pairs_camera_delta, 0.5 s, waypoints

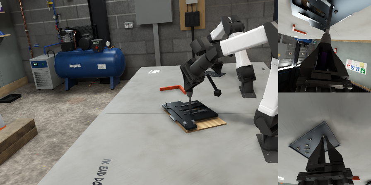R 555 -136 1868, 10 94 31, 43 24 -87, 10. L 223 -18 1208, -42 43 80, -79 27 -55, 30. Camera 540, -10 -94 -32

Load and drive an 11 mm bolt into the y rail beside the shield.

R: position x=+0 y=+0 z=+1 rotation rx=+0.1 ry=-0.1 rz=+0.0 grip=-10 | L: position x=+0 y=-1 z=+0 grip=-10
